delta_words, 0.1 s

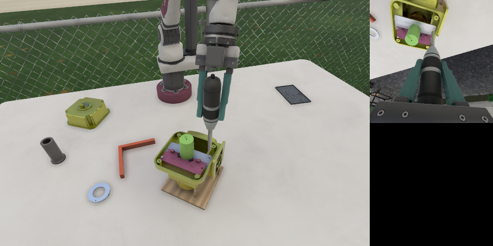R 46 280 355, -11 91 -40, 96 -1 -29, 36. Camera 561, -2 65 76, 100 4 0

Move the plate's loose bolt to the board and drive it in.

R down 4 tipaway 0 close 36
